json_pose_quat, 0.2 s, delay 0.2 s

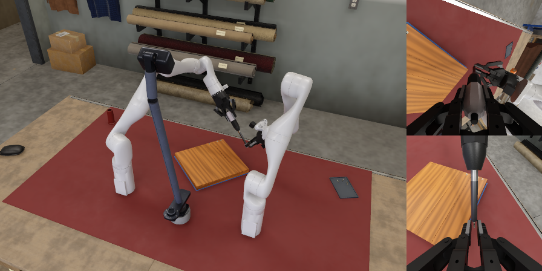R 490 -187 896, 20 63 -75, 95 -32 -1, 11. L 535 -59 1013, -22 -63 -74, 15 -77 61, 29. Camera -997 -499 2074, 74 29 -60, 37 -93 1
{"right": {"position": [0.490, -0.187, 0.896], "rotation": [0.212, -0.761, -0.543, -0.284], "gripper": 0.011}, "left": {"position": [0.535, -0.059, 1.013], "rotation": [0.334, 0.933, 0.035, -0.132], "gripper": 0.029}}

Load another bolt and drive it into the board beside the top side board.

{"right": {"position": [0.490, -0.190, 0.897], "rotation": [0.212, -0.762, -0.542, -0.284], "gripper": 0.012}, "left": {"position": [0.536, -0.058, 1.015], "rotation": [0.336, 0.932, 0.035, -0.131], "gripper": 0.015}}
